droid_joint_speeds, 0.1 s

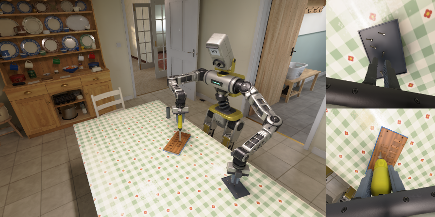R joints 88 11 -89 80 -92 90 6, 467 6 238, 1 0 -100, 89 -45 1, 32. L joints 41 63 -53 69 -105 75 -134, 435 487 57, 0 -3 -100, -71 71 -2, 14. Torso joints 456. Base. Camera 1137 885 936, -46 -76 -47, -84 54 -5

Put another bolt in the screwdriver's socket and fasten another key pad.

[0.00, 0.00, 0.00, 0.01, 0.00, 0.00, 0.00, 1.00, -0.07, -0.08, -0.04, -0.14, -0.05, -0.15, -0.06, 0.87, 0.001, 0.000, 0.000, 0.00]
